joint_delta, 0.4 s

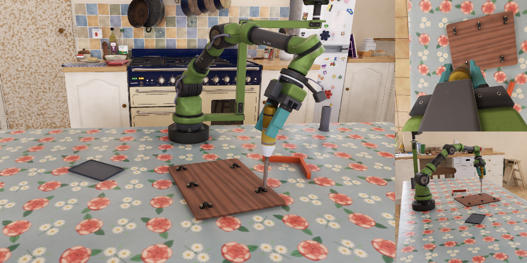R joints -22 46 12 54 -69 110 76, 511 161 193, 10 -44 -89, -98 -22 0, 41. Camera 1259 -83 433, -95 9 -31, 9 100 1

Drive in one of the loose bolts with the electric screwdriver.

R501501499496499501496460
